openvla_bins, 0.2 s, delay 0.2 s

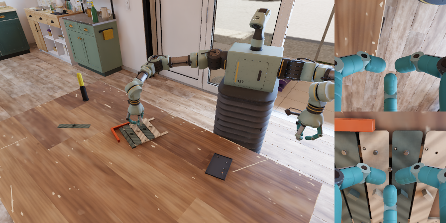R -181 75 1346, 2 83 56, 100 -4 1, 15, tips 0 -15 132, 14 8 132, -14 8 133. L 609 120 993, 2 83 56, -3 -56 83, 15, tips 0 15 132, 13 -8 133, -14 -8 133. Base. Camera 844, -3 -83 -56

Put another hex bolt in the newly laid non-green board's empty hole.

146 132 113 127 95 105 28 128 128 128 128 128 128 128 128 128 128 128 128 128 128 128 27 128 128 128 128 128 128 128 128 128 128 128 128
